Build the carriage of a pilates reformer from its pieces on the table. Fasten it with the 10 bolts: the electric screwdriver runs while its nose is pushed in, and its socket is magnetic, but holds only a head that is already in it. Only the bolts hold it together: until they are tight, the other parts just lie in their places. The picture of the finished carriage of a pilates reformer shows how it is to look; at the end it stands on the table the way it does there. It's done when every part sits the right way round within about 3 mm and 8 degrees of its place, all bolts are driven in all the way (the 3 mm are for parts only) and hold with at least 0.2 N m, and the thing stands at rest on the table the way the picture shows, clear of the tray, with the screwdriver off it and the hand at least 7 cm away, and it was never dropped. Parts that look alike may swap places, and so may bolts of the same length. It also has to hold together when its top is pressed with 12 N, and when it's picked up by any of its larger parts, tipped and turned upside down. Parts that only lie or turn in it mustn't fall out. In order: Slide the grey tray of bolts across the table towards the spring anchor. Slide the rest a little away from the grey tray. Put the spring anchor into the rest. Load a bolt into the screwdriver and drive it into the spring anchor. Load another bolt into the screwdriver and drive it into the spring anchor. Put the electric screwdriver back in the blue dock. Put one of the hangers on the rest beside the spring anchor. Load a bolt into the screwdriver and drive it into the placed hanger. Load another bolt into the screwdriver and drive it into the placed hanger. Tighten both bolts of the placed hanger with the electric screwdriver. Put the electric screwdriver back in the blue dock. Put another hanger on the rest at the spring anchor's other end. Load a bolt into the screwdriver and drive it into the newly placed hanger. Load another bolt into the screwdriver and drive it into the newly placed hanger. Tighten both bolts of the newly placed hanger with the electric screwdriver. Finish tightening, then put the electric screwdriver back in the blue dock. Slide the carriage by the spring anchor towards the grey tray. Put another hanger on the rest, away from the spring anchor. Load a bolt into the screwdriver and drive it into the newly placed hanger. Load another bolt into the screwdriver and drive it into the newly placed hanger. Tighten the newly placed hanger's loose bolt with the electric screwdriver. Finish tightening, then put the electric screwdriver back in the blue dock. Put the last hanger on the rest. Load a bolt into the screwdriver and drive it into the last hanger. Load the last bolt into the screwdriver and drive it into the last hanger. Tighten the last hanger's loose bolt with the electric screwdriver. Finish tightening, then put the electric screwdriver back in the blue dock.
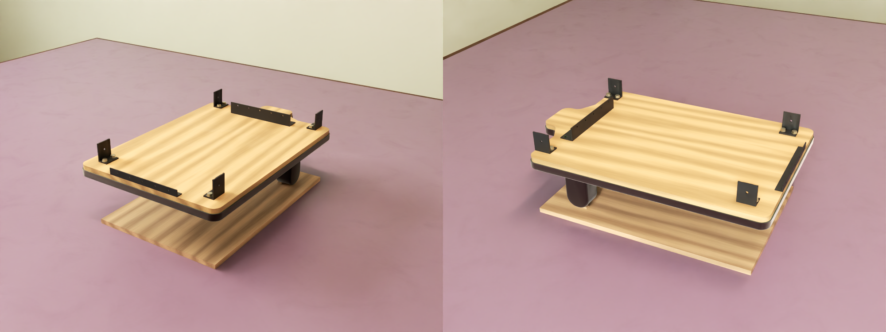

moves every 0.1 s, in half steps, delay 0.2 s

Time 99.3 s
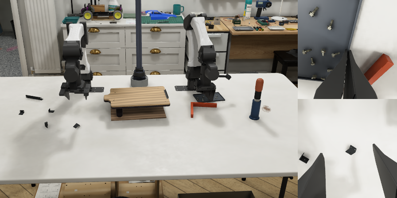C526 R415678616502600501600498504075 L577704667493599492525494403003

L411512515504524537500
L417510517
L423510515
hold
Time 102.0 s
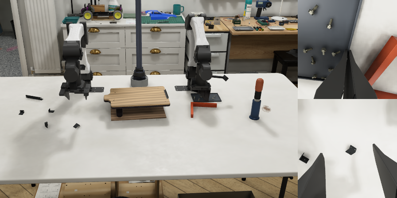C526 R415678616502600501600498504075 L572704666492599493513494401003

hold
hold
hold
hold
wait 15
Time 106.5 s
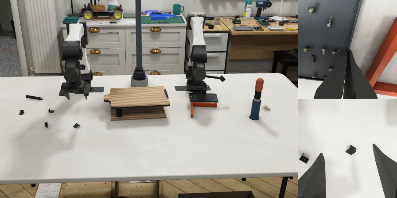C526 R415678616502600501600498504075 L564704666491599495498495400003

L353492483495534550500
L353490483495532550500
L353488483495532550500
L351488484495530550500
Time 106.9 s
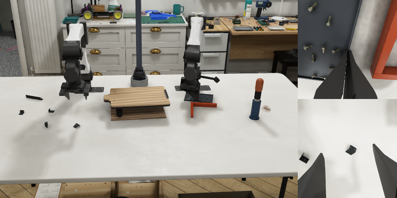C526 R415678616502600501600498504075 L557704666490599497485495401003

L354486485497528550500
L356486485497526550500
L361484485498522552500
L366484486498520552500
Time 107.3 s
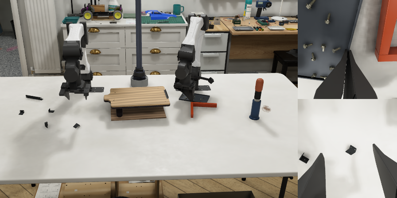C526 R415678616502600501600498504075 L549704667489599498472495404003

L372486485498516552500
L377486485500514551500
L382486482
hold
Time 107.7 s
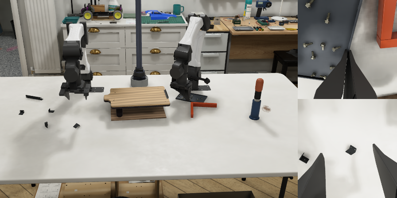C526 R415678616502600501600498504075 L544704668489599500466496406003

L390484479498508552500
L393484480498508552500
L405486482499506545500
L421490484499506538500
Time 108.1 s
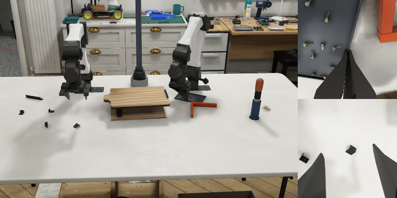C526 R415678616502600501600498504075 L543704668489599501465496407003

L440494489501504530500
L462498495502500520500
L467498496502500515500
L467498496
L467498496
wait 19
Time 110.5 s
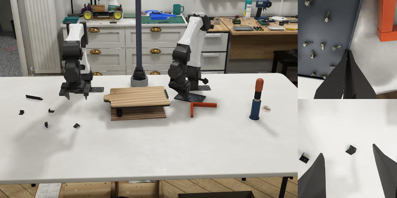C526 R415678616502600501600498504075 L543704669489599501464497407003

hold
hold
hold
hold
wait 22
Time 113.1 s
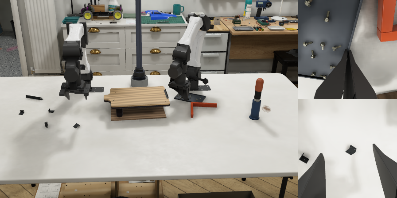C526 R415678616502600501600498504075 L543704669489599501464497407003

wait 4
L466500497
L461500497502502520500
L449498496502504527500
L421492489499504538500
L397488487500508547500
L382486493502510550500
L368486501505512551500
L359486514510514552500
L355488523512512551500
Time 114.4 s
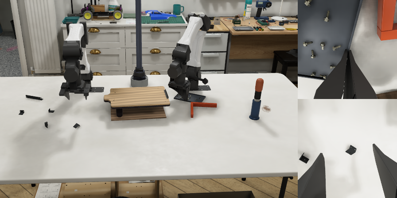C526 R415678616502600501600498504075 L542704669488599501463496407003

L355488530512510548500
L356490536513506546500
L352490541516502546500
L348488546519496547500
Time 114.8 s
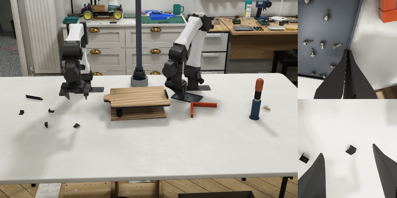C526 R415678616502600501600498504075 L536704671489599501458497409003

L341486545
L335484547520492553500
L327482545519490556500
L320480542519488559500
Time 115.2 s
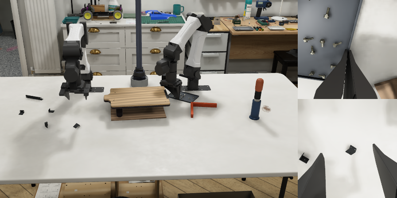C526 R415678616502600501600498504075 L529704675491600501455497411003

L308476537519486563500
L296472533518486566500
L284470528516486570500
L274468523515486572500
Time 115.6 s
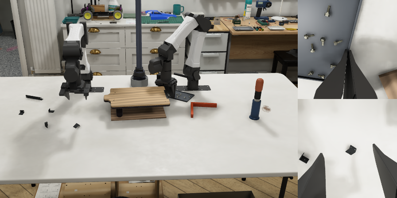C526 R415678616502600501600498504075 L524704678493600500456498410003

L264466517513484576500
L256466512512480579500
L250466509511476582500
L247466504510470583500
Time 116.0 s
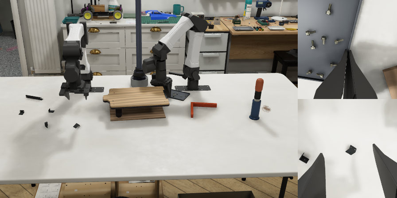C526 R415678616502600501600498504075 L519704681497600501462500408003

L246468499510462583500
L247470497510454583500
L251472496510446580500
L256474496509442578500
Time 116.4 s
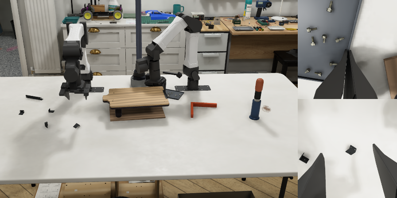C526 R415678616502600501600498504075 L511704682500600501472501404003

L249474493507438579500
L246472490506438580500
L242472485504440581500
L235470485503446584500
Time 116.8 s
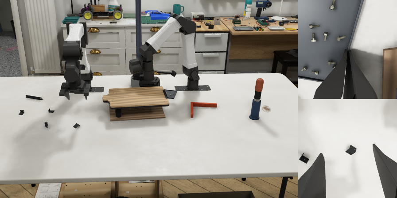C526 R415678616502600501600498504075 L504704683501600502492502400003

L227472483501452588500
L223474483500460591500
L222474486
L219476490499478592500
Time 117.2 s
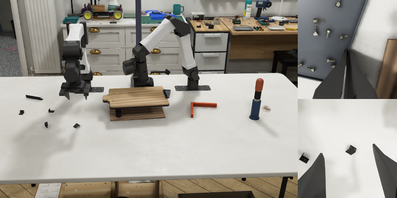C526 R415678616502600501600498504075 L498704683503600502508501400004

L217476498502490594500
L213478503505498595500
L212478504504502597500
L214480504504504597500
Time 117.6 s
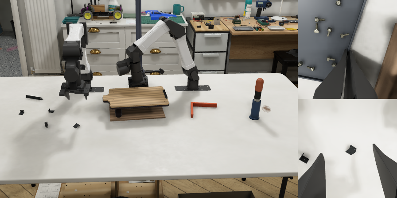C526 R415678616502600501600498504075 L491704683506600502514501401004

L219480504503504598500
L233482505503504596500
L249482505502504594500
L260482503
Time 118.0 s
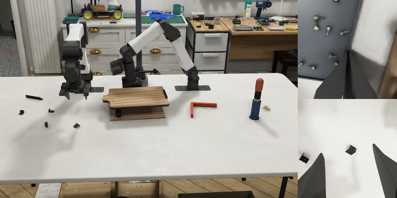C526 R415678616502600501600498504075 L483704683505600504510503401003

hold
L281484500
hold
L297488499501500581500
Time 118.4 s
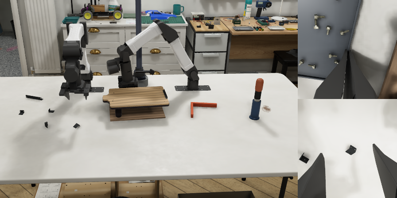C526 R415678616502600501600498504075 L478704684501600504508504400003

L327496498500500567500
L362504498501498553500
L401510501501498537500
L427516502502498527500
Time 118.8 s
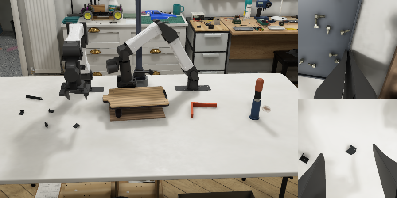C526 R415678616502600501600498504075 L476704684499600505508505400003

L431516501503498524500
L431516501
hold
hold
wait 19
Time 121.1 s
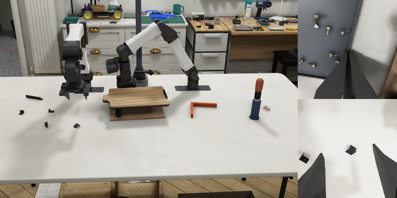C526 R415678616502600501600498504075 L476704684499600505508505400003

hold
hold
hold
hold
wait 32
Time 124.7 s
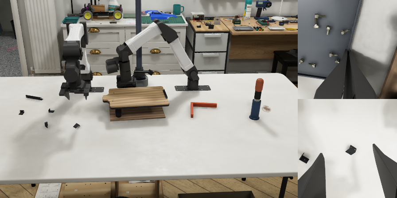C526 R415678616502600501600498504075 L476704684499600505508505400003

hold
hold
hold
hold
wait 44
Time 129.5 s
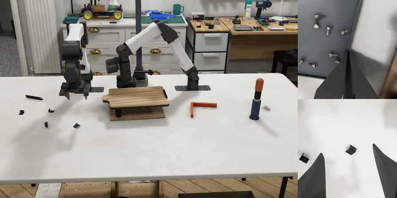C526 R415678616502600501600498504075 L476704684499600505508505400003

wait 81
L447508501501498521500
L478492502500500512500
L494484501500500507514
L496484500499500505508
hold
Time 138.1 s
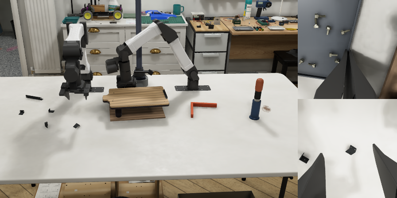C526 R415678616502600501600498504075 L476704684500600505508505400003

hold
L494482501498500508500
L491478501499500510500
L488466500497500514500
L483452499495500519500
L482428497494498525500
